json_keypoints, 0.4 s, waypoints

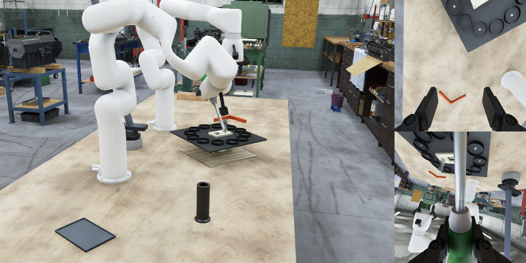R 394 -194 311, -30 83 -47, -86 -45 -24, 28. L 410 259 328, 1 -1 -100, -96 -29 0, 70. Camera 630 -1581 596, -19 94 -29, 98 21 2
{"right": {"points": [429.6, -294.0, 367.3, 414.6, -183.5, 316.8, 373.0, -205.1, 305.1]}, "left": {"points": [409.5, 259.7, 448.3, 367.2, 245.7, 328.1, 453.4, 271.6, 328.5]}}

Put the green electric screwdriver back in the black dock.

{"right": {"points": [455.1, -316.6, 400.3, 412.3, -245.3, 313.1, 400.2, -260.7, 308.8]}, "left": {"points": [420.1, 353.7, 408.3, 378.0, 339.6, 288.0, 464.1, 366.1, 288.5]}}
